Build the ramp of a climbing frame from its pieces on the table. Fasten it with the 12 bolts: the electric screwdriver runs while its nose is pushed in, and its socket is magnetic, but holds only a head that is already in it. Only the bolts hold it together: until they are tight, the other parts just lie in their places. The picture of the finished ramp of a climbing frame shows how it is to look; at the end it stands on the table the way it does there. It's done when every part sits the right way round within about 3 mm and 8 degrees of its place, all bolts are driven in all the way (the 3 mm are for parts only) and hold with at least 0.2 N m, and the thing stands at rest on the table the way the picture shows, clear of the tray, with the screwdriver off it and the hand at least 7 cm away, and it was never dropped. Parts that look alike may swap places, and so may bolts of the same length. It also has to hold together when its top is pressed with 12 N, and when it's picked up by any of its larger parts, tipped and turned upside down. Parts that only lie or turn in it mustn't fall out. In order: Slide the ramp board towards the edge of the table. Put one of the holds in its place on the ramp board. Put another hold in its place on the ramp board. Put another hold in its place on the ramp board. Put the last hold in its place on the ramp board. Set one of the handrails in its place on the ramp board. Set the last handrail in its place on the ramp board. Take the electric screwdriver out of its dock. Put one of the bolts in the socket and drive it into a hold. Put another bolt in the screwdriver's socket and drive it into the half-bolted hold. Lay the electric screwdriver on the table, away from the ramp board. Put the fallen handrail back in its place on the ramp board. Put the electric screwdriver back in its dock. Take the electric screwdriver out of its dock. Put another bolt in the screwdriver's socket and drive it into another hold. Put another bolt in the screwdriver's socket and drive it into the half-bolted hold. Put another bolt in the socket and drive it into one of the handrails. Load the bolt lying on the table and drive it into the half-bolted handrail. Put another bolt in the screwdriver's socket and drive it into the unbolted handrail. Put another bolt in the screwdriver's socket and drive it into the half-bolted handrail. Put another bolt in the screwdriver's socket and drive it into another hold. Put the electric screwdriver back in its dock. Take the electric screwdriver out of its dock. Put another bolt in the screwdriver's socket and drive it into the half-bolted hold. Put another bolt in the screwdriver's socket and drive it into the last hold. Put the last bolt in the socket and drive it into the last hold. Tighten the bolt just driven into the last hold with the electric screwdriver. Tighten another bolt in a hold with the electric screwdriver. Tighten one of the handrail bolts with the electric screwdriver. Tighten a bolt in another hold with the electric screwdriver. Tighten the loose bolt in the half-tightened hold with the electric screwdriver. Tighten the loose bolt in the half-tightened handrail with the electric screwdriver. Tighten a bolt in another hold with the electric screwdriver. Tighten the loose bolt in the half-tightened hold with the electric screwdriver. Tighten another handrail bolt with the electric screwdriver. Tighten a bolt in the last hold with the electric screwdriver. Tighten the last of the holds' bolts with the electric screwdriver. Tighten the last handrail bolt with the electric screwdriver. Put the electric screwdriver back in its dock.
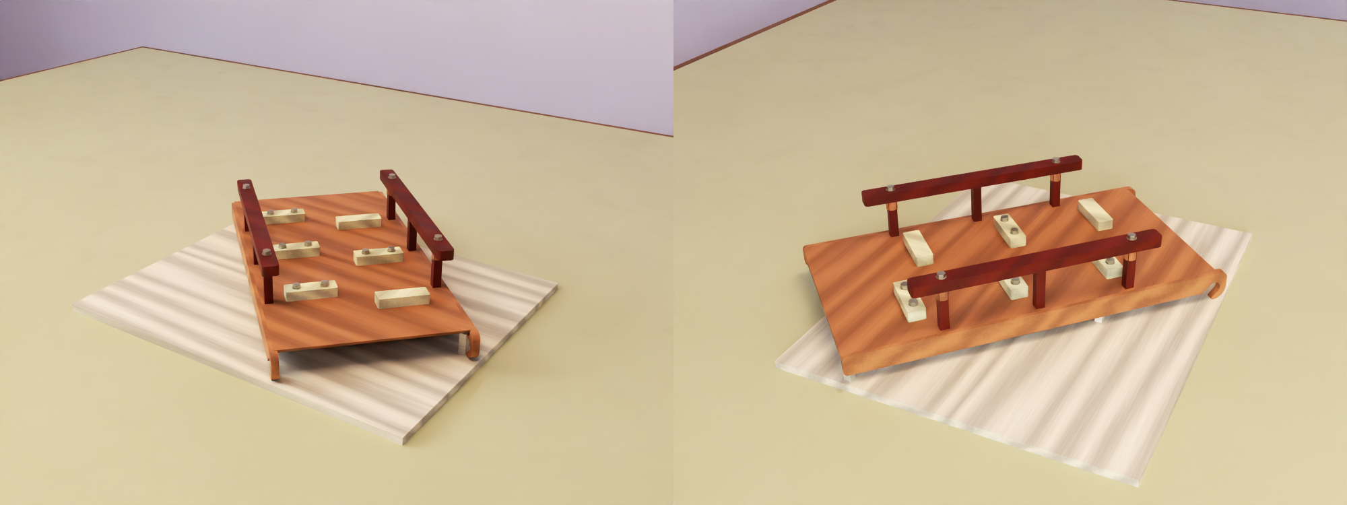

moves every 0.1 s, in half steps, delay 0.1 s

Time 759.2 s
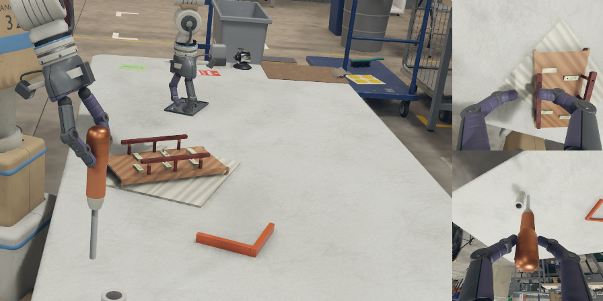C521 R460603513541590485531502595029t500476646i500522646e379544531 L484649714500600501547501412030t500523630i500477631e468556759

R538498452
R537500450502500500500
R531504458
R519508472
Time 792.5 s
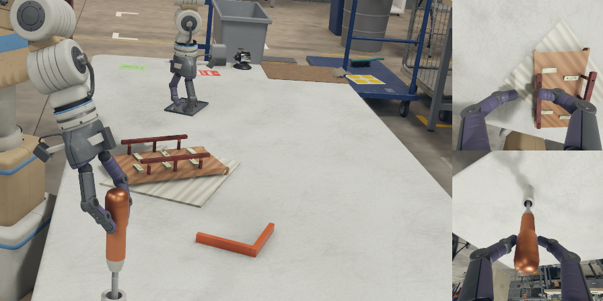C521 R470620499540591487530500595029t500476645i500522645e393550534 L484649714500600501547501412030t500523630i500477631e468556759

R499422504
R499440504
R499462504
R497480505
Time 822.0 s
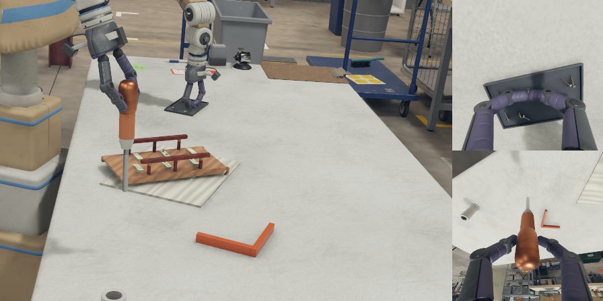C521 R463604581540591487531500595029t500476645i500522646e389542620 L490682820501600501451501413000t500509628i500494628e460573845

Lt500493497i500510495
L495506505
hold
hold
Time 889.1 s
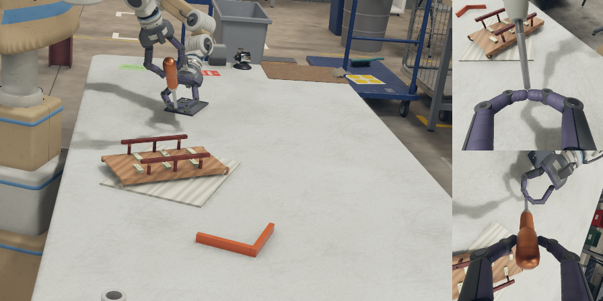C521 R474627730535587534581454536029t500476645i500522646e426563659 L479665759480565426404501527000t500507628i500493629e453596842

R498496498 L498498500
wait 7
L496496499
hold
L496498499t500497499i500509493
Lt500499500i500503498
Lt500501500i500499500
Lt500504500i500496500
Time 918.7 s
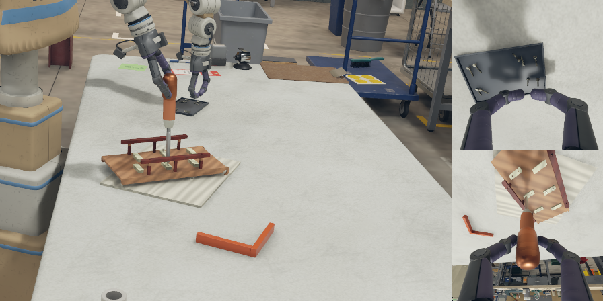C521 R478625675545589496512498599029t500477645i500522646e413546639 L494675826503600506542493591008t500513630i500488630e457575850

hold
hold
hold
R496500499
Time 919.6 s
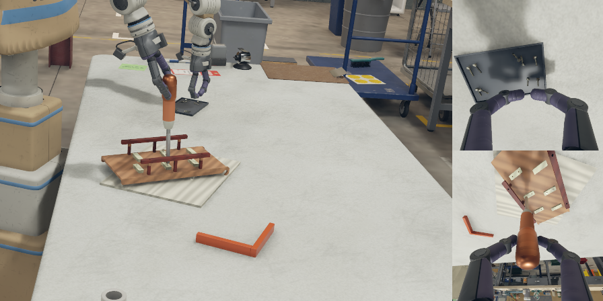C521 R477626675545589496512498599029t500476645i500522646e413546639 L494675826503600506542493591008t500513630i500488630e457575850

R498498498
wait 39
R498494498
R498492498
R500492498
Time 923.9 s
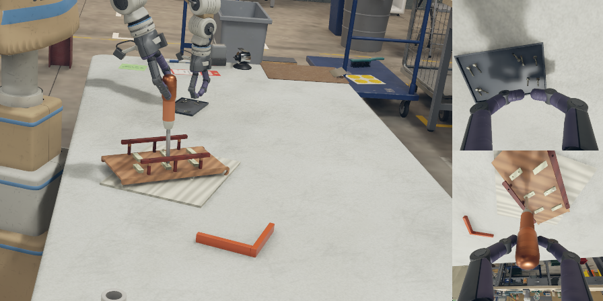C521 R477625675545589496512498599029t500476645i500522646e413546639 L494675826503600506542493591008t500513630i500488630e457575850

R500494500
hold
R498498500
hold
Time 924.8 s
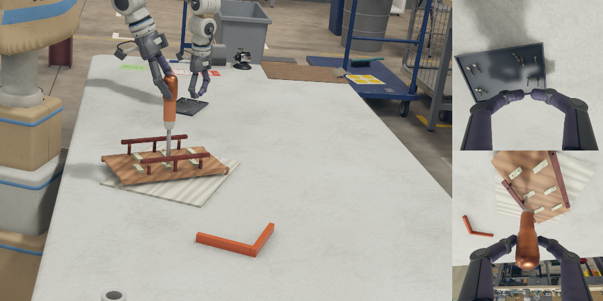C521 R478626675545589496512498599029t500476645i500522646e413546639 L494675826503600506542493591008t500513630i500488630e457575850

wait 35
R498500498
R498504498
R498508498
R498508498
hold
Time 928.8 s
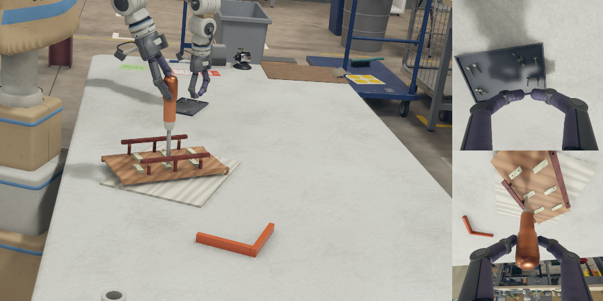C521 R478626675545589496512498599029t500476645i500522646e413547639 L494675826503600506542493591008t500513630i500488630e457575850

R496506499
hold
hold
hold
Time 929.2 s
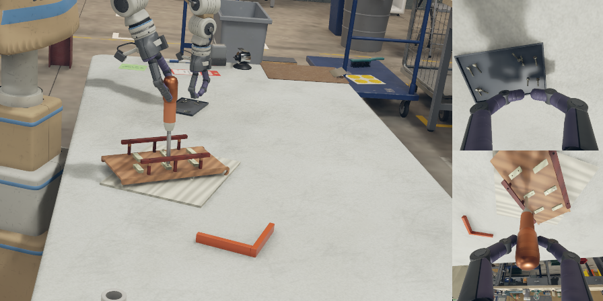C521 R478627675545589496512498599029t500476645i500522646e413547639 L494675826503600506542493591008t500513630i500488630e457575850

hold
R496504499
hold
hold
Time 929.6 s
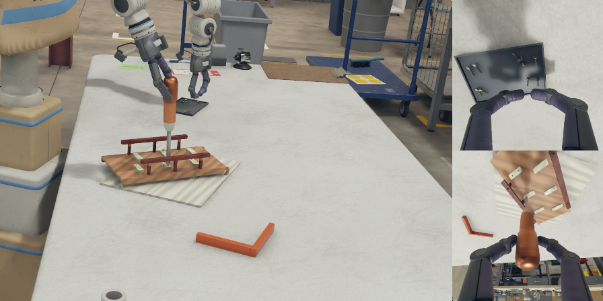C521 R478627675545589496512498599029t500476645i500522646e413547639 L494675826503600506542493591008t500513630i500488630e457575850

hold
hold
R496506499
hold
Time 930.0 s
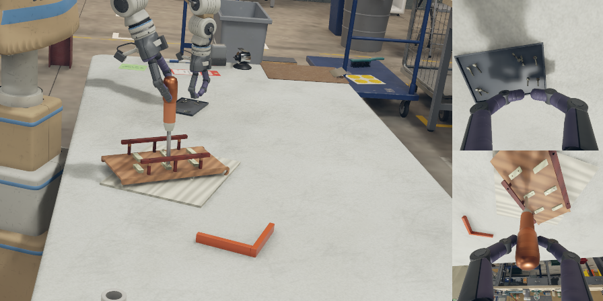C521 R478627675545589496512498599029t500476645i500522646e413547639 L494675826503600506542493591008t500513630i500488630e457575850

hold
hold
R498504498
hold
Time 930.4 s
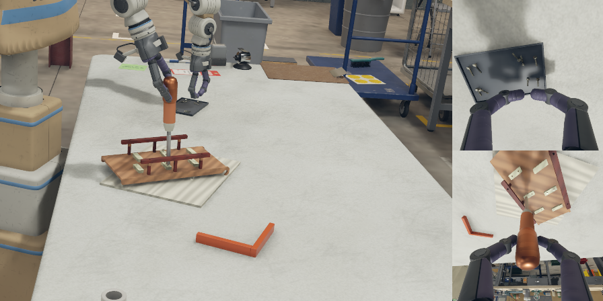C521 R478627675545589496512498599029t500476645i500522646e414547639 L494675826503600506542493591008t500513630i500488630e457575850

hold
R496502499
R496496499
R498494498
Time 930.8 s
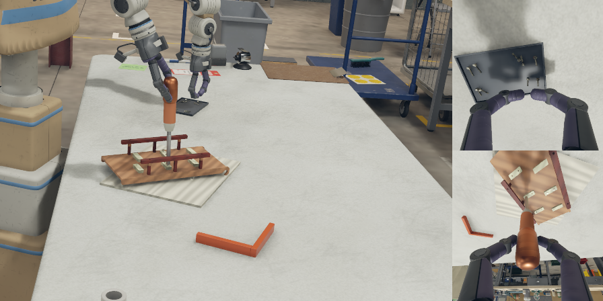C521 R478627675545589496512499599029t500476645i500522646e414547639 L494675826503600506542493591008t500513630i500488630e457575850

hold
hold
hold
hold
hold
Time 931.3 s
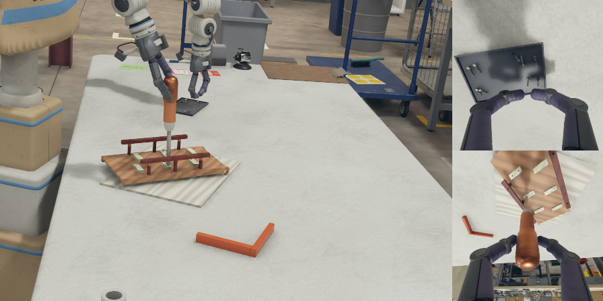C521 R478626675545589496512498599029t500476645i500522646e413547639 L494675826503600506542493591008t500513630i500488630e457575850

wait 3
R496496499
R496474499
R496450499e495468505
R498450500
hold
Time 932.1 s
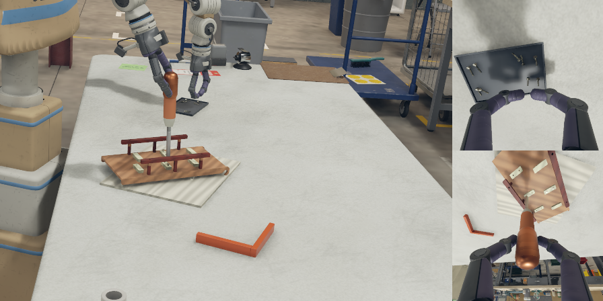C521 R478622675545589496512498599029t500476645i500522646e413544639 L494675825503600506542493591008t500513630i500488630e457574850

hold
R498496498
hold
hold
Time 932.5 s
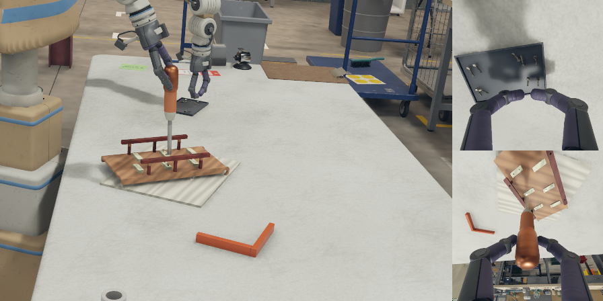C521 R478620675545589496512498599029t500476645i500522646e412542640 L494675826503600506542493591008t500513630i500488630e457574850

hold
hold
hold
hold
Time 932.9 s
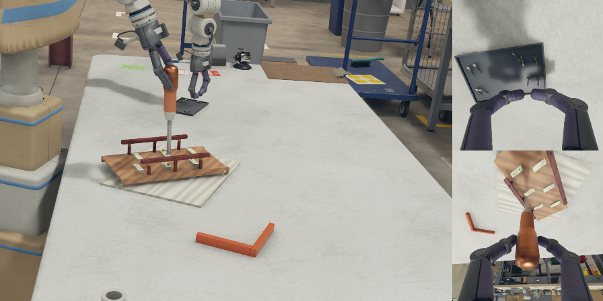C521 R478620675545589496512498599029t500476645i500522646e412542640 L494675826503600506542493591008t500513630i500488630e457574850

hold
hold
hold
hold
hold
hold
hold
hold
hold
hold
hold
hold
hold
hold
hold
Rt500524490
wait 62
L498500500500502500500
L496508501500504500500
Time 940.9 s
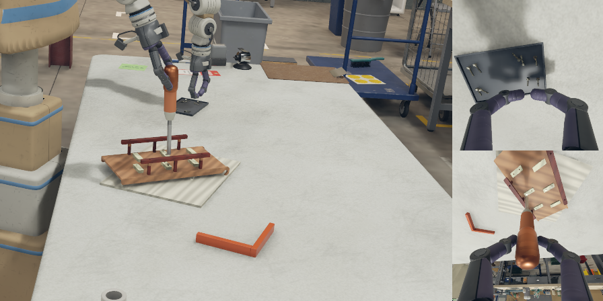C521 R478620675545589496512498599029t500476645i500522646e412542640 L494675826503600506542493590008t500513630i500488630e457574850

L494518501500508500500
L494528501502512498500
L494528501502512498500
L496522501502510500500
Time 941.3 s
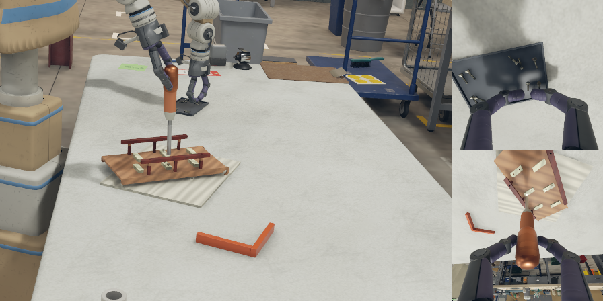C521 R478620675545589496512498599029t500476645i500522646e412542640 L494679826503600506547493588008t500513630i500488630e457576849

L496512501
L498506498t500499500i500501500
L496504499500502498500
Lt500498500i500499502
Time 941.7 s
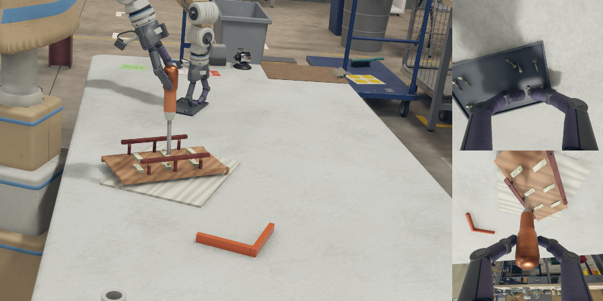C521 R478620675545589496512498599029t500476645i500522646e412542640 L494682826504600507551492586006t500512630i500489629e458578848

L496504501500500500500t500498499i500501500
Lt500495498i500506498
L496504503t500493496i500510495
Lt500493497i500510496
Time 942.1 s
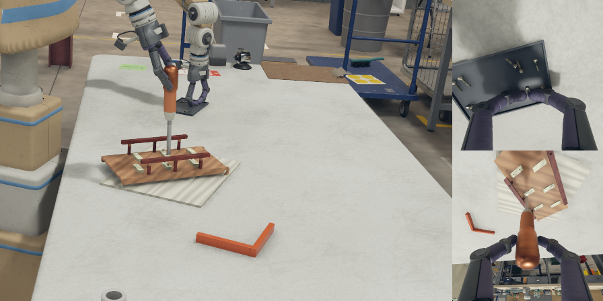C521 R478620675545589496512498599029t500476645i500522646e412542640 L494682826504600506551492586001t500509628i500491627e457579848

Li500509496
L496502501
Lt500494497
L498504500
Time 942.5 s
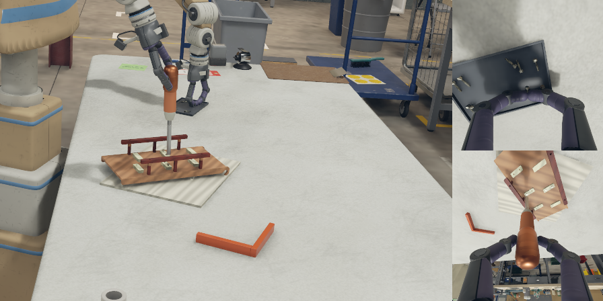C521 R478620675545589496512498599029t500476645i500522646e412542640 L494682826504600506551493586000t500507628i500493627e457579848

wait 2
L498502500
L496498501
R498494500 L496492501
R496490501 L498486500i500510495
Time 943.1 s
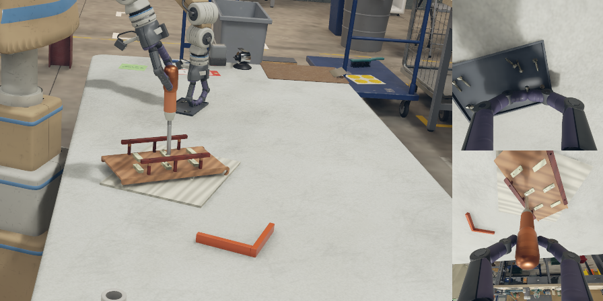C521 R478620675545589496512498599029t500476645i500522646e412542640 L494682826504600506551493586000t500507628i500493628e457579848

R496482501 L498484500t500494497i500511494
R496472501 L498486498
R495462505502500500500 L495480497500496500500
R492456514506498499500 L497470493498492500500t500493496
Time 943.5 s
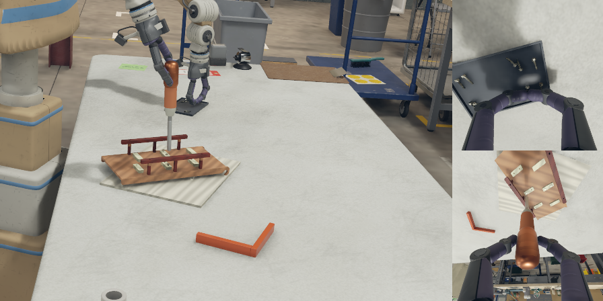C521 R478616675545589496512498599029t500476645i500522646e412541640 L494680826504600506551492586000t500507628i500493629e457577849

R491462526514494497500 L494464479494476501500
R489474541519492494500 L490464459491454504500
R489488551523490494500 L485470440491430506500t500494496
R488496555527490493500 L484480426494414509500
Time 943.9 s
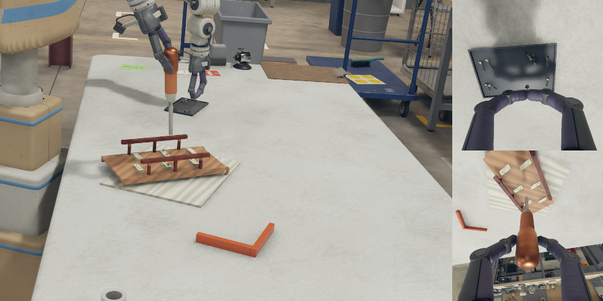C521 R477610682547588507508488599029t500476645i500522646e410539638 L492674820501600502530497596000t500507629i500493629e457575850

R489502559529488492500 L483486420493404516500i500511492
R487506561529488490500 L482490418493398526500e523510439
R486510564528488489500e494538481 L483490420488394533500
R486510566528490489500 L485490423482394536500
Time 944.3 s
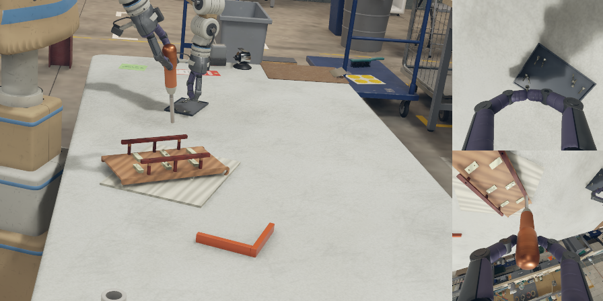C521 R475611693550583525500471596029t500476645i500522646e408545633 L489672806491600496471501596000t500507628i500493629e461578841

R487510570530490488500 L481490422476394537500
R487516570530490488500 L480494424472396534500t500494497
R488518567528490487500 L480494424467408531500
R488520567528490487500 L482496424464420527500
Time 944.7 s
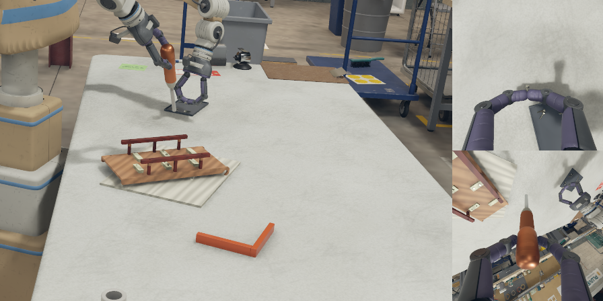C521 R473615709554570546490451587029t500476645i500522646e408554631 L485670787480592465410496543000t500506628i500493629e460583838

R490524565526492487500 L484496424462442526500
R493526560522494488500 L484496424461464522500
R496528554517496491500e511556516 L487496431463478517500
R498530545511496494500 L487496443468488514500i500512492
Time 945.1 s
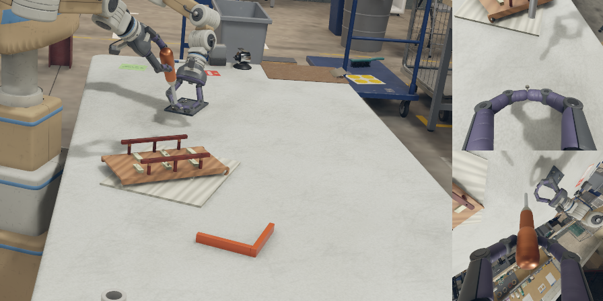C521 R472619722557558558482440578029t500476645i500522646e409568631 L482670772482578440402486511000t500506628i500493629e454594844

R500528535 L488498459478494510500
R500520522 L492496477489498504500
R498514513
L495498497498500500500
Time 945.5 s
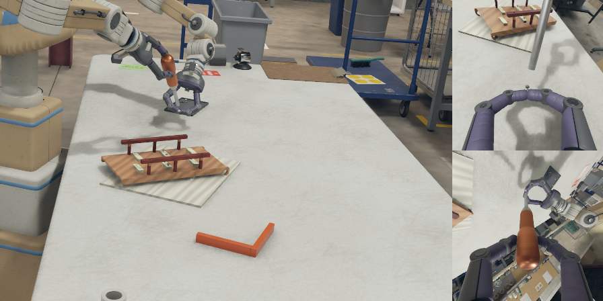C521 R473626730557554562479437575029t500476645i500522646e411575635 L480669763480565427403479508000t500506629i500494629e452599841

hold
hold
L498496500
Li500512491
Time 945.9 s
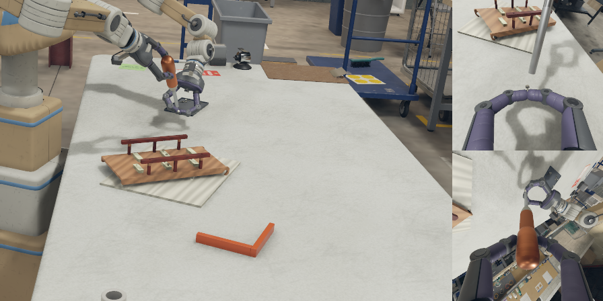C521 R473626730557554562479437575029t500476645i500522646e412576636 L480669762480565427403479509000t500506629i500494629e452600841

Lt500495497
hold
hold
hold
hold
hold
hold
hold
hold
hold
hold
hold
hold
hold
Lt500495498
hold
Li500512490
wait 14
Lt500496498i500513489
hold
hold
hold
hold
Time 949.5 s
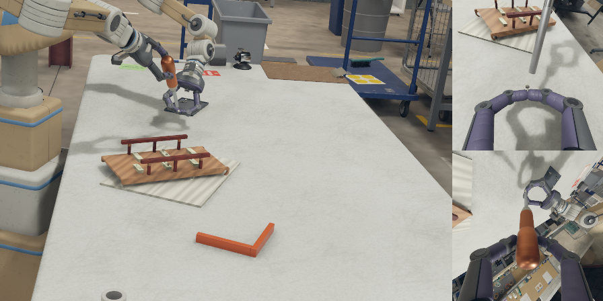C521 R473626730557554562479437575029t500476645i500522646e412576635 L480669763480565427403479509000t500506629i500494629e452600841

hold
hold
hold
hold
hold
hold
hold
hold
Lt500496499
hold
hold
hold
hold
hold
hold
hold
hold
Li500513488
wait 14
L496494499
L495490495
L495486493
L496482489
L495482487
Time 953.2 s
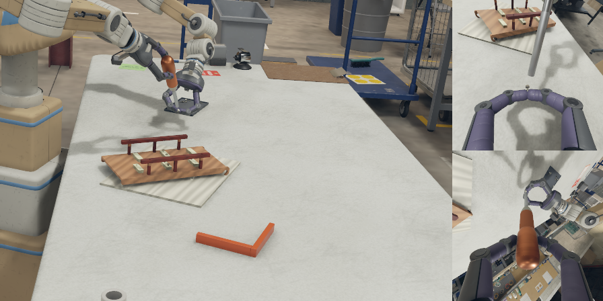C521 R473626730557554562479437575029t500476645i500522646e412576635 L480669762480565427403479509000t500506629i500494629e452599842

L493484487i500514487e505490495
L494486491
L497488494
L497490496
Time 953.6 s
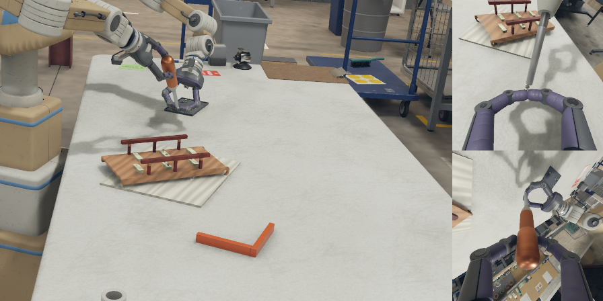C521 R473626730557554562479437575029t500476645i500522646e412576635 L480665760480565427403479508000t500506629i500494629e453598842

Lt500497500
L496494499
L496496499
R498498500502500500500
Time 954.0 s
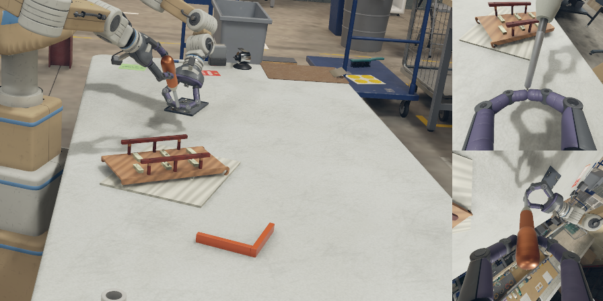C521 R473626730557554562479437575029t500476645i500522646e412576635 L480665759480565427403479509000t500506629i500494629e453598842

R498498500
hold
hold
hold
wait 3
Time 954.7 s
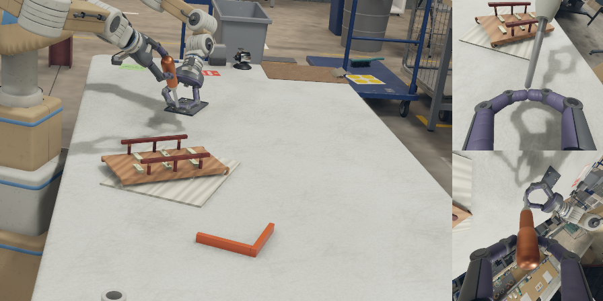C521 R473627730557554562479437575029t500476645i500522646e412577635 L480665759480565427403479509000t500506629i500494629e453598842

L498496498500500498500
L498496498499502496500
L498496500499506492500
L498496500495510487500
L498496500495514485500
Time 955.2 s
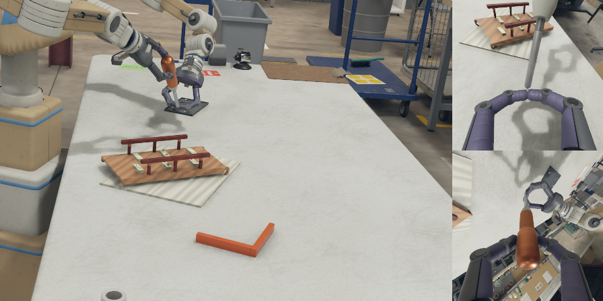C521 R473627730557554562479437575029t500476645i500522646e412577635 L480665759480565426402483512000t500506629i500494629e453598842

L498498500497514482500
L498498500497514482500
L498498500497514482500
L498496500498510488500
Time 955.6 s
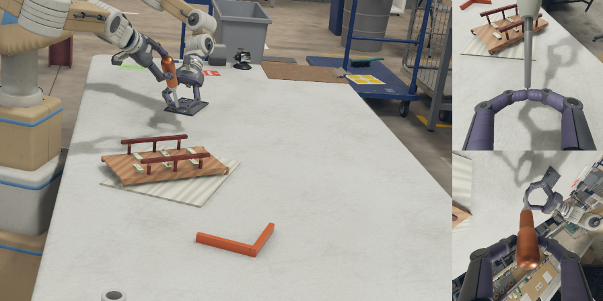C521 R473627730557554562479437574029t500476645i500522646e412577635 L480665759481565426403496522000t500507629i500494629e453597842

L498496498499506492500
hold
hold
hold
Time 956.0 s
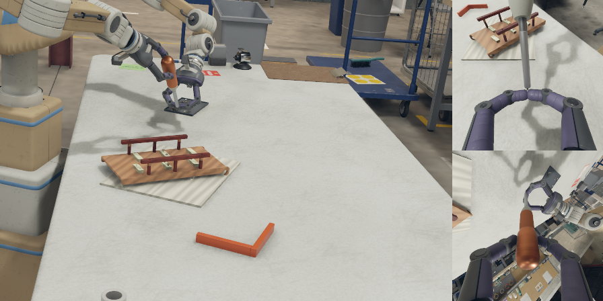C521 R473627730557554562479437574029t500476645i500522646e412577635 L480665759481565426403501526000t500507629i500494629e453597842

hold
hold
hold
hold
hold
L496496499
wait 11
L495496497
L495494497
R498496498501504504500 L497494496
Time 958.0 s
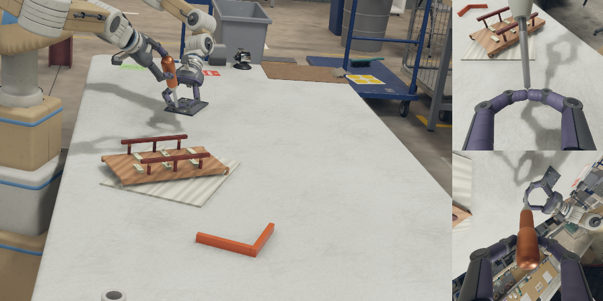C521 R473627730557554562479437574029t500476645i500522646e412577635 L480665759481565426403501526000t500507629i500494629e453597843

R498496500502510510500
R500496502504520520500
R502496502506526529500
R502494502507530535500
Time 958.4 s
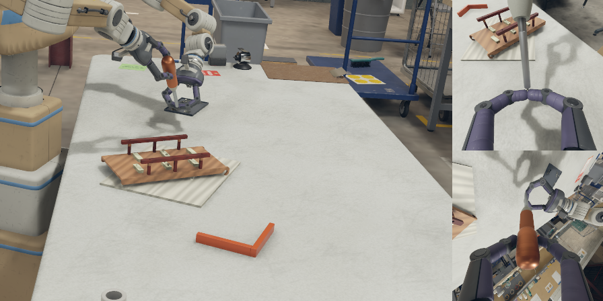C521 R473626730558558557492434575029t500476645i500522646e413575637 L480664759481565426403501526000t500507629i500494629e453597842

R504494499507534537500
R504496499507534537500
R502496500509534537500e523470536 Lt500498500i500509491
R500496498509534537500 Lt500499500i500506495
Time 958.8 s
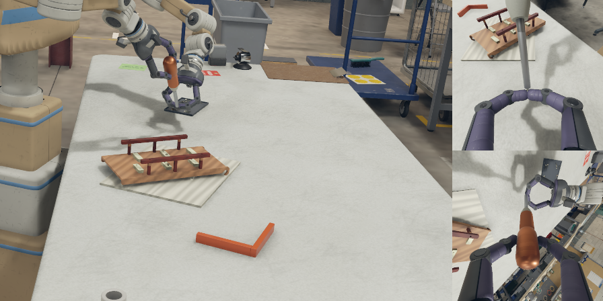C521 R475627729553570548526433569029t500476645i500522646e418569643 L480664759481565426403501526000t500507629i500494629e453597842

R500494498509534535500 Li500507494
R498498498509534535500 Lt500495497i500504499
R496496499511534535500 Li500505498
R496496499500498498500 Lt500495497i500506498
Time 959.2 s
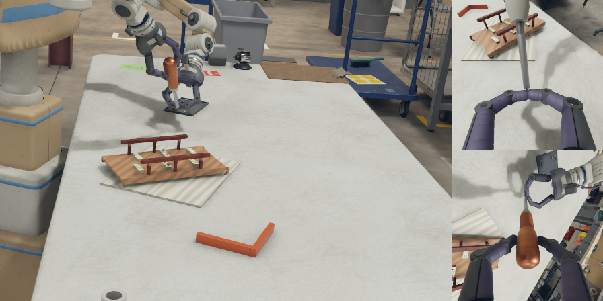C521 R475627729545579541558439555029t500476645i500522646e422565650 L480664759481565426403501526000t500506629i500495628e453596842

Lt500495497i500508496
Lt500495497
R498494498 Lt500494497i500509495
Lt500493496i500510494
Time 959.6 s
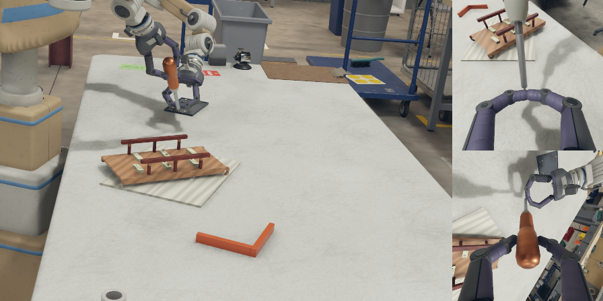C521 R474627729546578542553438558029t500476645i500522646e422565650 L480664759481565426403501526000t500505629i500495629e453596842

Li500511493
Lt500493496i500512493
hold
Lt500492495
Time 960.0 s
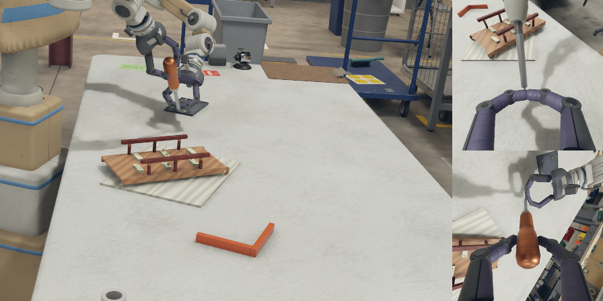C521 R475627729546578542553438558029t500476645i500522646e422565650 L480664759481565426403501526000t500505629i500495629e453596842

L496500501i500512492
L497504505
L497506507
L500506508
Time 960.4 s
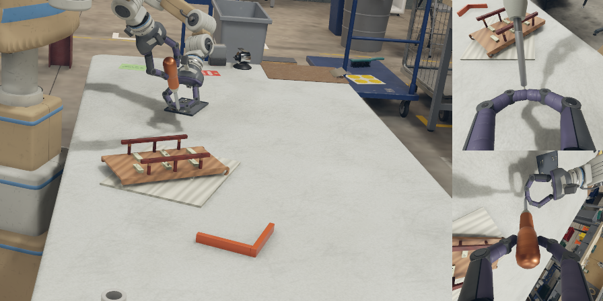C521 R475627729546578542553438558029t500476645i500522646e422565650 L480665759481565426403501526000t500504629i500495630e453596842

L499504506
L499502504
hold
hold
